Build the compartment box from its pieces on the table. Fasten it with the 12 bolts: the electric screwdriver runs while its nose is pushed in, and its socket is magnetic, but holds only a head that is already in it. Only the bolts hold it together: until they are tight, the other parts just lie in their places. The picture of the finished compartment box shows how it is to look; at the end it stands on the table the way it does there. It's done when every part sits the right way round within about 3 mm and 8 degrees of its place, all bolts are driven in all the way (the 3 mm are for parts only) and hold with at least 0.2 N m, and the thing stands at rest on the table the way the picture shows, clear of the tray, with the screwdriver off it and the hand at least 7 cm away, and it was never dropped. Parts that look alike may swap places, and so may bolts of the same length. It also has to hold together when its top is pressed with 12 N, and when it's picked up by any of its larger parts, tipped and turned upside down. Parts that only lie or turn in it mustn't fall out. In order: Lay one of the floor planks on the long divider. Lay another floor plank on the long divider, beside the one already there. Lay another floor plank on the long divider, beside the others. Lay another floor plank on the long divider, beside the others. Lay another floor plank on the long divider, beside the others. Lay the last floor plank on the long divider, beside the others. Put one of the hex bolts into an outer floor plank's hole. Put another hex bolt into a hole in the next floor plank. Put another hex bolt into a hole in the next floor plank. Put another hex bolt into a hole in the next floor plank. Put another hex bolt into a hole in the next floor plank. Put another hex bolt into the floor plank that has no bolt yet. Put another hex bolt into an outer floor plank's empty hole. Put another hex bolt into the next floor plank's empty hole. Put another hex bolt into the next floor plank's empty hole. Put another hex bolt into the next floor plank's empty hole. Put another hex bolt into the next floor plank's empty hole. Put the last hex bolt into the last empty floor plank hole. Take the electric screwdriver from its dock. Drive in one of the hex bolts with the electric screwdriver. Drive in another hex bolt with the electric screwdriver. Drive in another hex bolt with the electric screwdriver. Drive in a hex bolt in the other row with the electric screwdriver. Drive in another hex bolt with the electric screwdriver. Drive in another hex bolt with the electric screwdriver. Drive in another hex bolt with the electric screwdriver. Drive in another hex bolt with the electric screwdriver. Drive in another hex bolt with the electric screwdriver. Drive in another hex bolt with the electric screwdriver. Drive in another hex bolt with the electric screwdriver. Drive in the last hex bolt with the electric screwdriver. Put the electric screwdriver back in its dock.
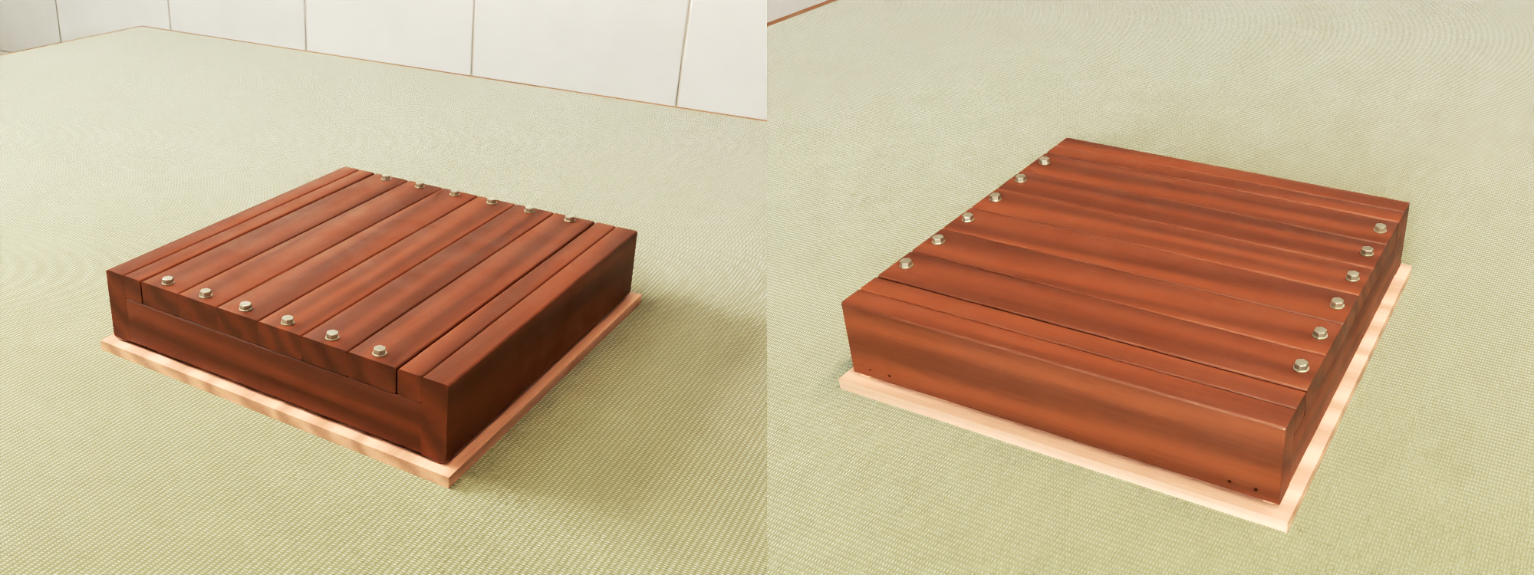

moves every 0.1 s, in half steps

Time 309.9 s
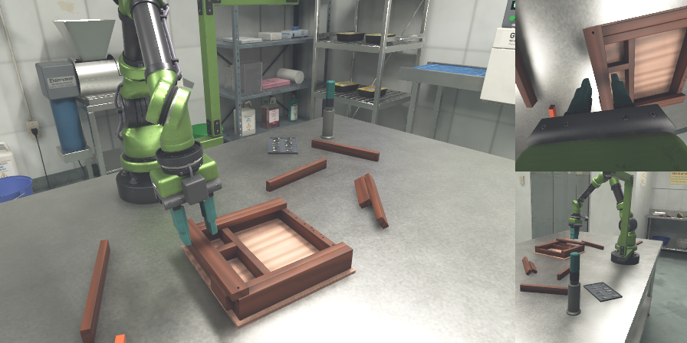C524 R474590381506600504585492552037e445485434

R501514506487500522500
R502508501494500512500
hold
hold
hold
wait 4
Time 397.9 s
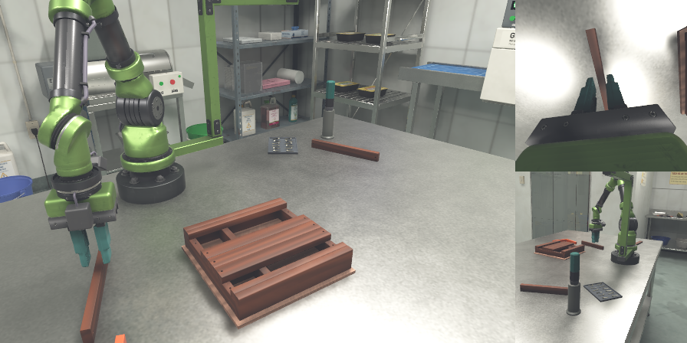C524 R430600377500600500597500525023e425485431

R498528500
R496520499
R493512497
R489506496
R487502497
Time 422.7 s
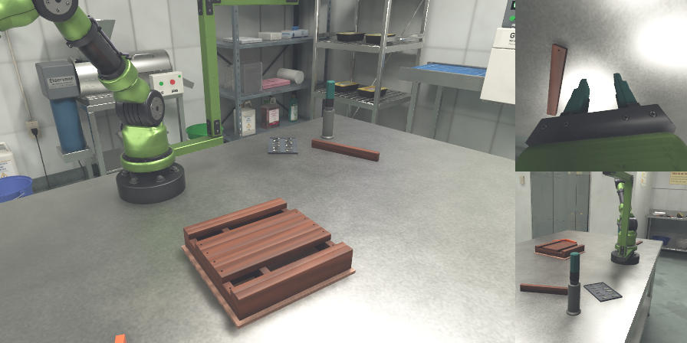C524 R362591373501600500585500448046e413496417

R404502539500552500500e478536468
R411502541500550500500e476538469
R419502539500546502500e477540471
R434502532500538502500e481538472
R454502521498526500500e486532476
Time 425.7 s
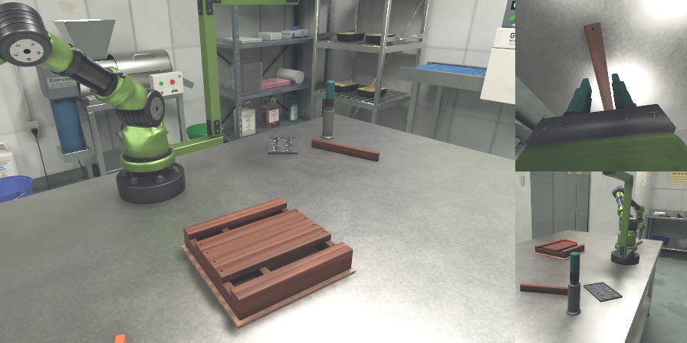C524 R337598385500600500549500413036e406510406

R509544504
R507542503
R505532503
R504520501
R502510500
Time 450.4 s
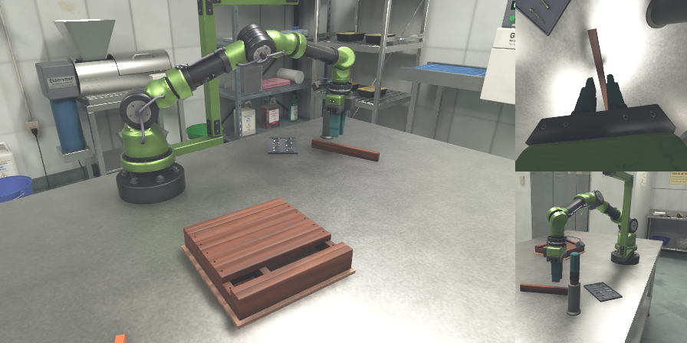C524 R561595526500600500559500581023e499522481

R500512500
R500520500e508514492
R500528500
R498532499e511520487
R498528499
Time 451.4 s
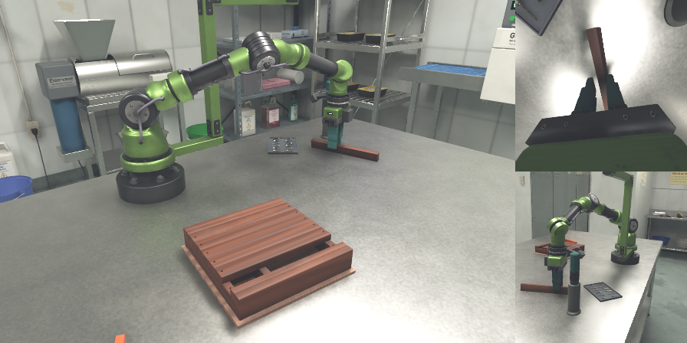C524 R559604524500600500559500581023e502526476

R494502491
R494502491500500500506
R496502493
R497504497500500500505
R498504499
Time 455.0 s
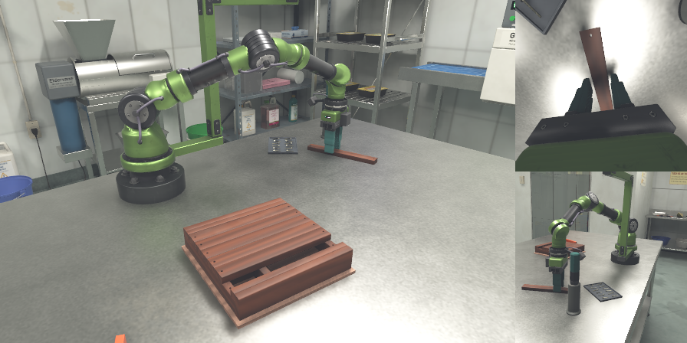C524 R558606522500600500559500581036e501525474

R500502500500500500465
hold
R500500500
hold
hold
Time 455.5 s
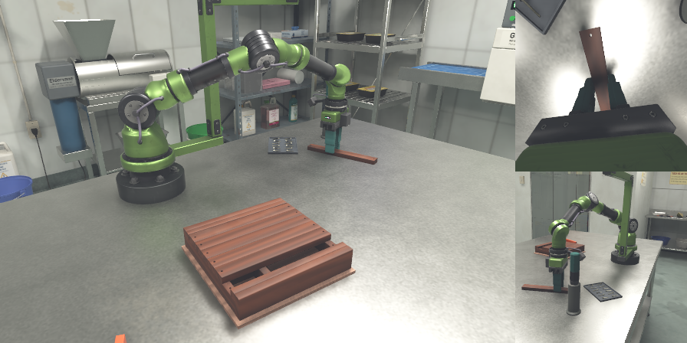C524 R558606522500600500559500581027e501525474

hold
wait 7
R500494500
R500486500
R498472492502504500500
R495464479500508500500
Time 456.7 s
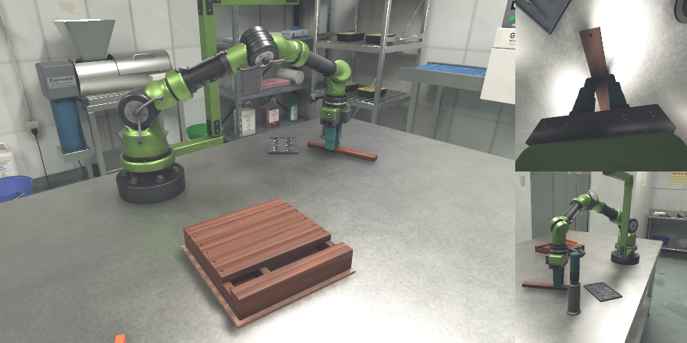C524 R557602521500600500561500579027e501523473

R490462457500516500500
R482466439500526500500
R477470419500534500500e472452433
R474474405500536500500
R472478400500538502500
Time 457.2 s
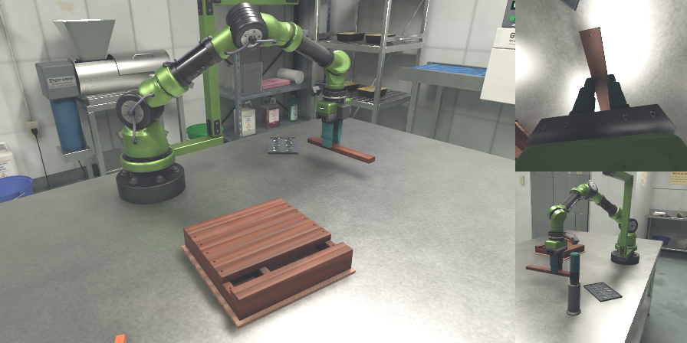C524 R552594501501600501580499561027e494511459

R471480400500540502500
R471482400498540500500
R472482398498540500500
R472484398500540502500
R470488398500540502500e453472456
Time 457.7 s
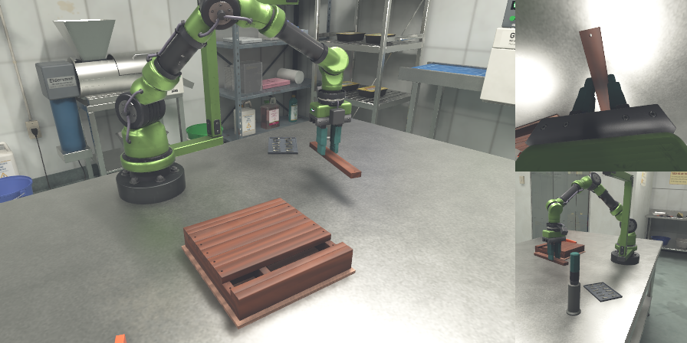C524 R544590474500600501596500527027e482500445

R470490398498540500500
R472488396498540500500
R472490396500540500500
R470492398500540500500
R470494398500540502500
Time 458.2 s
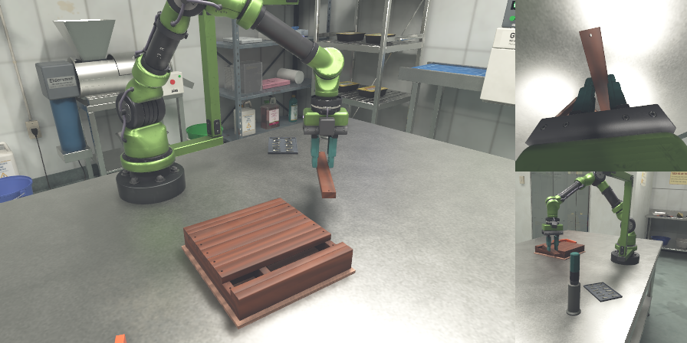C524 R536587447500600500600500490027e469493437

R470494398500540502500e467492473
R472494398498540500500
R472494398498540500500
R472496396500540500500
R472498396500540500500
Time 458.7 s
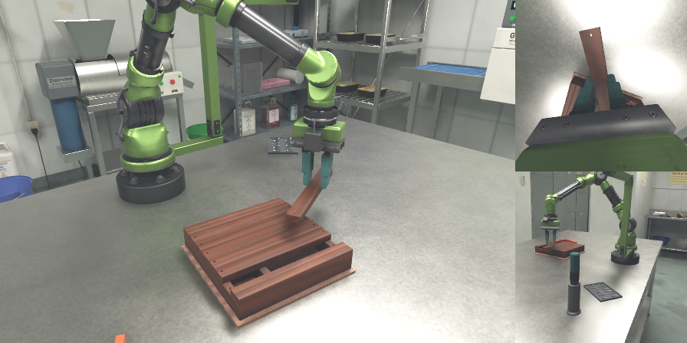C524 R529586419500600501589500454027e461492431

R472500396498540500500
R472502396498540500500e486512468
R472504398500540500500
R471508400500540500500
R471510404498536500500
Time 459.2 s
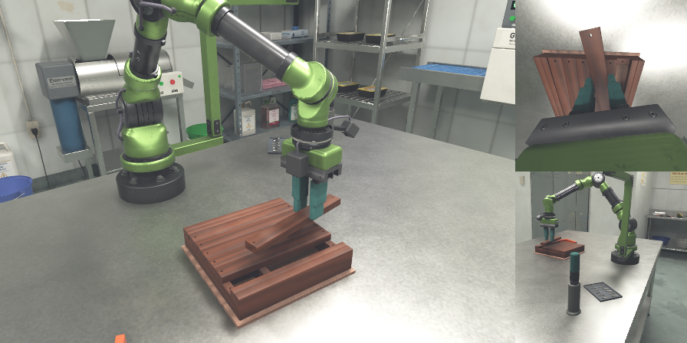C524 R521587392500600500566500425027e458495423

R473512412498534500500
R480514433500526500500
R487518452500518500500
R492520473498510500500
R498516490
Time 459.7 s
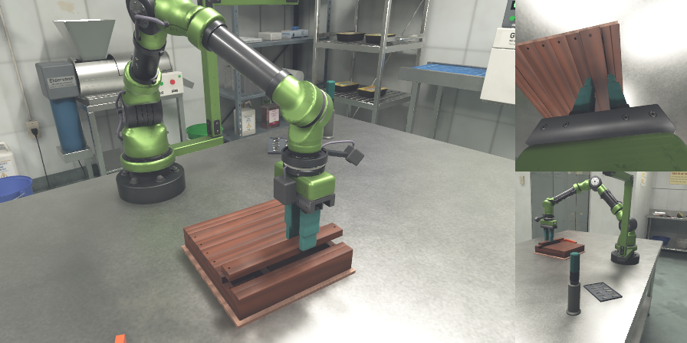C524 R517592378500600500552500415027e458500417

R500510498500502500500
hold
hold
hold
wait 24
R502500500505500503500
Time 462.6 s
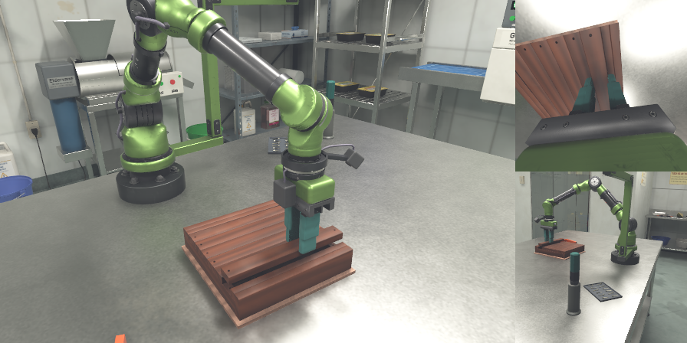C524 R517592378500600501551501414027e459501416

R502502500510500506500
R500504500514498509500
R499504502514498509500
R500506500512500507500
R500506500507500504500
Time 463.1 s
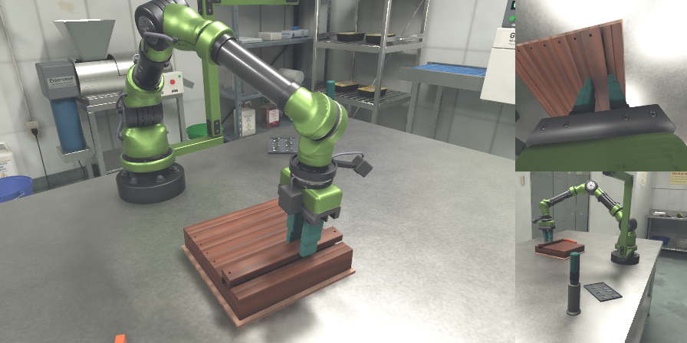C524 R517594378493599512551514415027e462506413

R500504500
R501502498
hold
R501502498
R501502498495500497500
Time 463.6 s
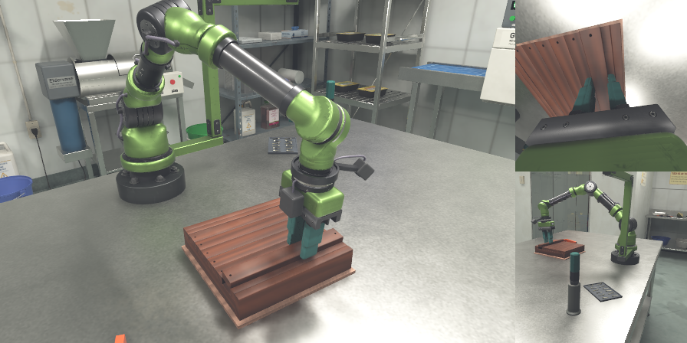C524 R517594378492599512551515415027e463508412

R500502498493500496500
R500500498490500494500e482484504
R500500500488500493500
R500502500488500493500
R500504500490500494500
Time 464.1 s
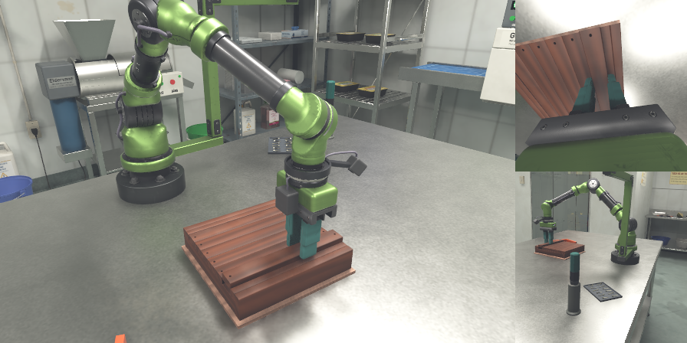C524 R517595378498600503552504415027e460504414

R498504500
R498506500496500499500
R498506500
R500504502
R500504502
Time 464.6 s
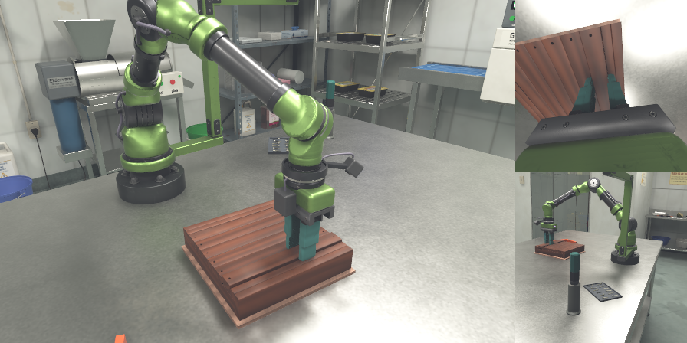C524 R517596378499600500552501415027e459503415

hold
R500502500
hold
hold
hold
R500502500500500500514
R500502500500500500509
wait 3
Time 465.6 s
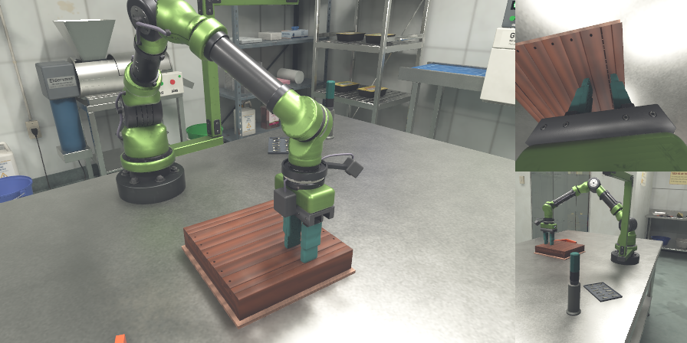C524 R517596378499600500552501415035e459503415

R500498500
R500494500
R500486500
R500480500500500500505
R500476500
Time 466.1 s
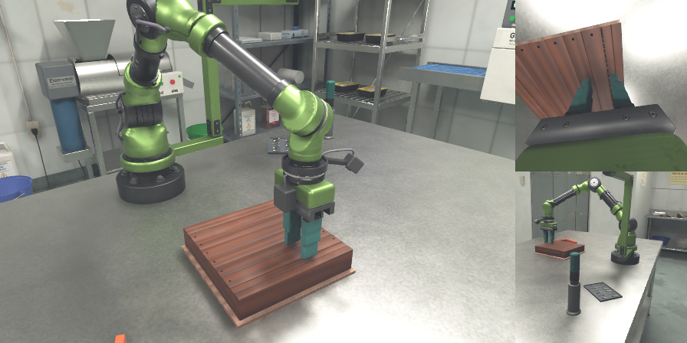C524 R517594378499600500552501415036e459502416

R500476500
R500478500
R500484500
R500492500
hold
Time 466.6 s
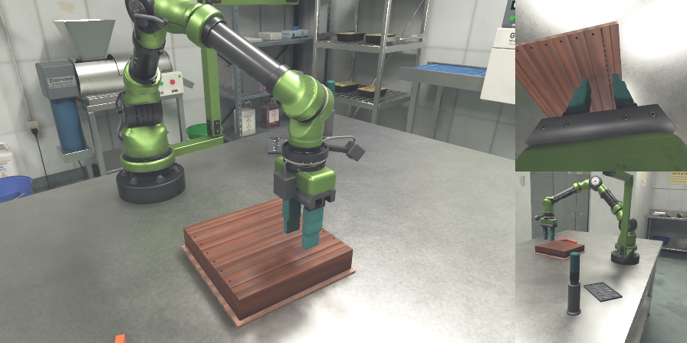C524 R517589378499600501552501415041e458500417

hold
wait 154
R500500500500500500503
R502500508501496498500
R505502521503490497488
R512504542505482495500
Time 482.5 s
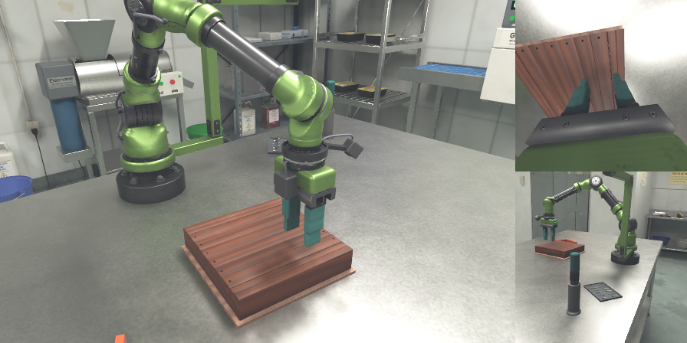C524 R518590381501600502556501417044e458499417

R517506566507472494475
R520506586508462492500
R523508597510456489472e490488509
R524508603510454489500
R523508608512452491500
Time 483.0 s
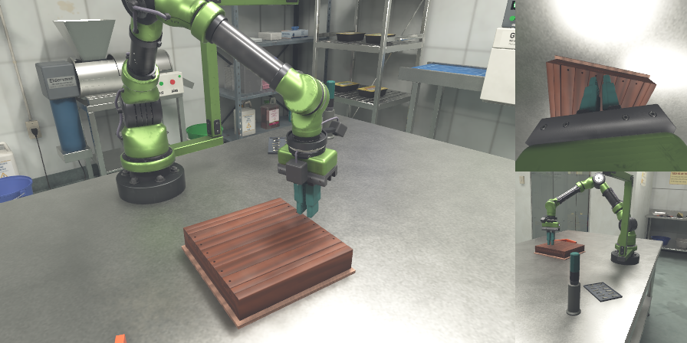C524 R524591406506599512583501444011e456496420

R522510610515452492500
R520510610515452494500
R518510611515454494500e515512494
R513510610515454494500
R511510608516454496500
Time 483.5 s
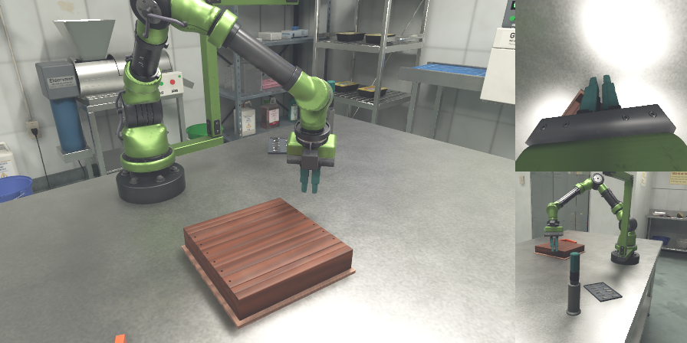C524 R528594435503596527599501484011e459498420

R509508609514454499500
R507508607515454501500
R507508607515454501500e545532498
R507508607515454503500
R504508606515454503500
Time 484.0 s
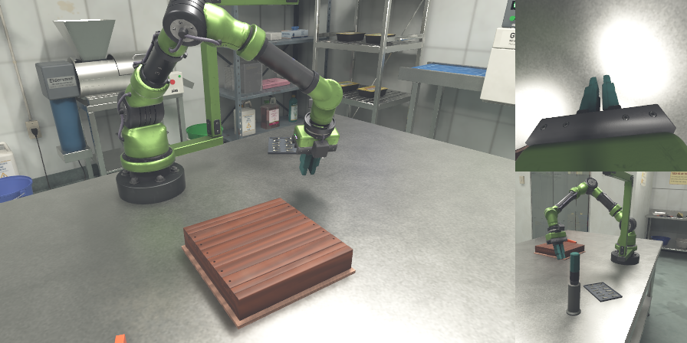C524 R530596464488592538596502527011e471505421

R500508605515454505500
R498508605515454505500
R496508606514454507500
R494508606512454509500
R494508606512456509500
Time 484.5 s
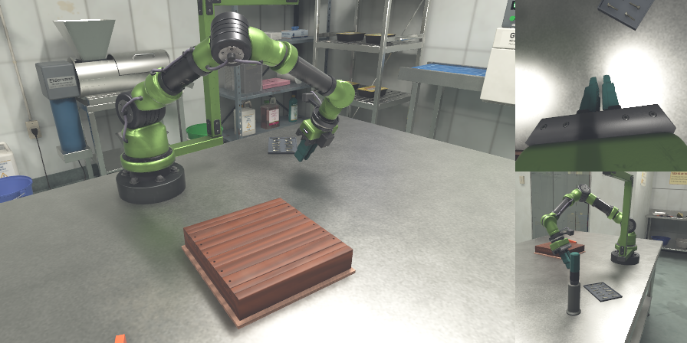C524 R529598492465585539576502565011e488515431

R492508605511456510500e563552566
R489508603511454510500
R489508601511452510500
R488508599509452512500
R490508599507454513500
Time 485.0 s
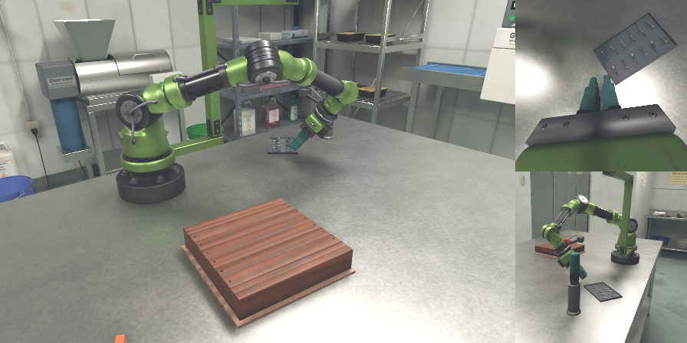C524 R526601519442577526541501591011e503529453

R491508593505456513500
R491508584505460511500
R491506568504468509500
R494502546503478505500
R498500525503488503500
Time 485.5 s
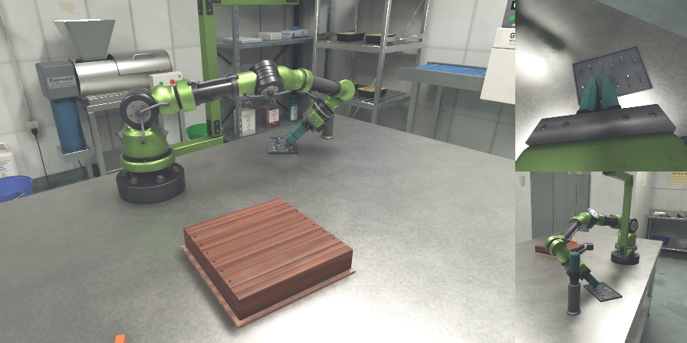C524 R524602537430571509513500599011e505543484

R498500511
hold
hold
hold
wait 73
R498500500
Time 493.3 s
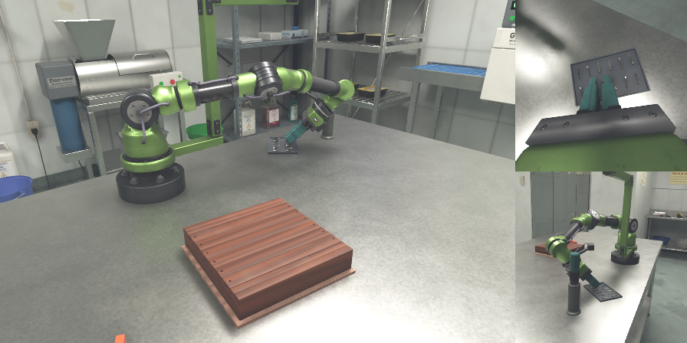C524 R524602538430571509512500599011e504544486

R492502502e503502487
R484502502
R476504502e507496468
R472504502
R469506501
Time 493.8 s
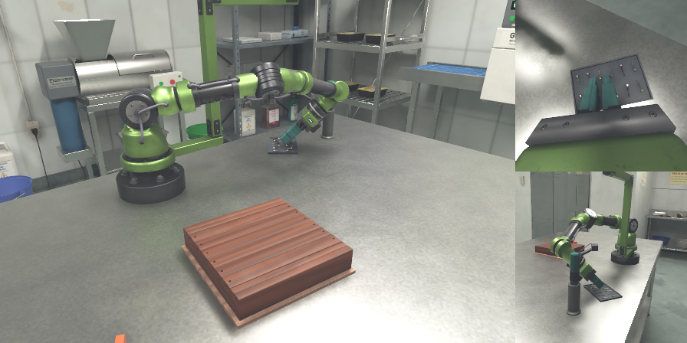C524 R519603538430571509512500599011e506543480

R474506502
R480508501
R486508501
R492508500
R496508501
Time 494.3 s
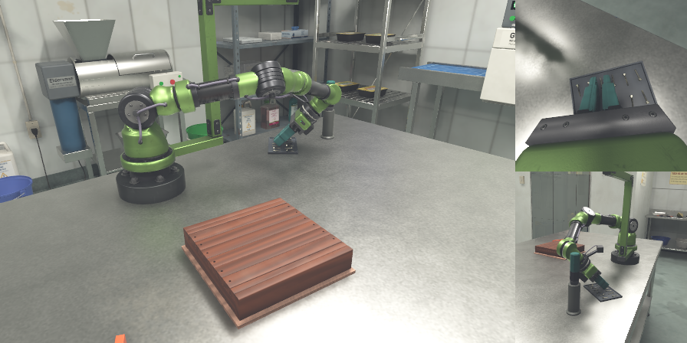C524 R514605538430571509512500599011e506542476

R498506500
R498504500
R498502500500500500489
hold
hold
hold
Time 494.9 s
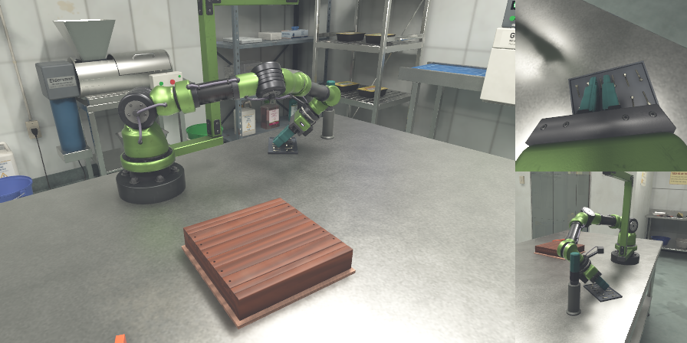C524 R514606538430571509512499599011e506542476

hold
hold
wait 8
R500500500
R500494498
R501486496498502499500
